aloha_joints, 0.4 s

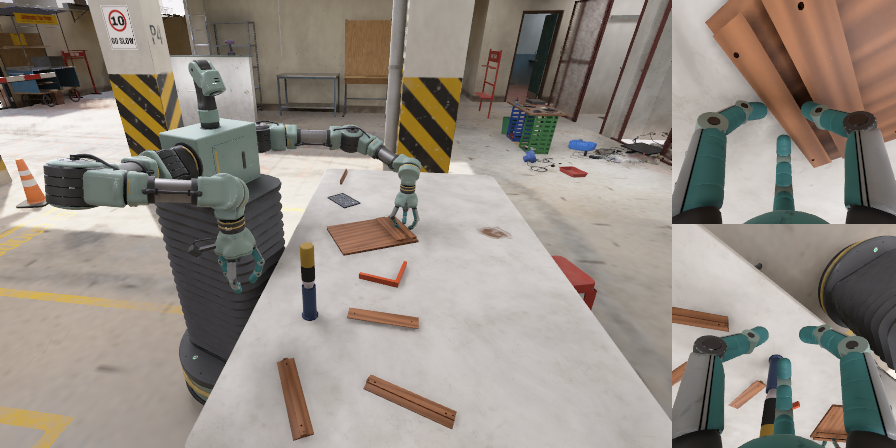R joints 125 62 -127 117 -107 94 84, 415 -340 170, 0 0 -100, -45 89 0, 39, tips 0 -28 146, 24 14 147, -24 14 146. L joints 89 41 -110 56 -105 87 -146, 601 408 26, -1 2 -100, -70 -71 -1, 43, tips 0 30 147, 25 -15 146, -25 -15 146. Torso joints 298. Base. Camera 958 -850 702, -42 78 -47, 88 47 0
[1.547, 0.718, -1.924, 0.977, -1.833, 1.510, -2.548, 0.30, 0.000, 0.030, 0.147, 0.025, -0.015, 0.146, -0.025, -0.015, 0.146, 2.178, 1.082, -2.209, 2.051, -1.864, 1.634, 1.465, 0.28, 0.000, -0.028, 0.146, 0.024, 0.014, 0.147, -0.024, 0.014, 0.146, 0.298, 0.000, 0.000, 0.000]

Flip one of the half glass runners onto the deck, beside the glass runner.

[1.544, 0.695, -1.923, 0.943, -1.827, 1.517, -2.561, 0.32, 0.000, 0.032, 0.147, 0.026, -0.016, 0.146, -0.025, -0.014, 0.146, 2.178, 1.083, -2.209, 2.050, -1.864, 1.634, 1.465, 0.28, 0.000, -0.027, 0.147, 0.024, 0.014, 0.147, -0.024, 0.014, 0.146, 0.298, 0.000, 0.000, 0.000]
